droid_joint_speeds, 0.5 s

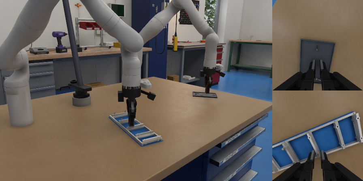R joints 17 49 -36 95 36 49 165, 444 -20 51, 0 0 -100, 81 -59 0, 15. L joints -66 45 -27 100 29 42 161, 369 683 42, 0 0 -100, 67 -74 0, 10. Camera 1093 -584 408, -71 65 -26, 67 74 1

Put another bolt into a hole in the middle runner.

[0.00, 0.00, 0.00, 0.00, 0.00, -0.01, 0.00, 0.98, 0.00, 0.00, 0.00, 0.00, 0.00, 0.00, 0.00, 0.88]
